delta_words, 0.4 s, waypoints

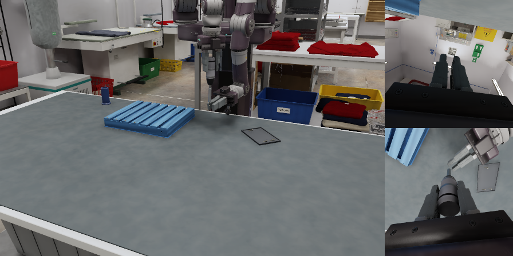R 69 261 1240, -1 100 1, 92 0 39, 33. L 80 420 1253, -62 13 -78, 78 0 -62, 12. Base. Camera 532, 0 38 92, 100 0 0

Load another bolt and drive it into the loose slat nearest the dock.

R left 24 up 18 away 7 ccw 6 close 33 L right 31 down 4 near 3 tipaway 5 ccw 4 tipright 6
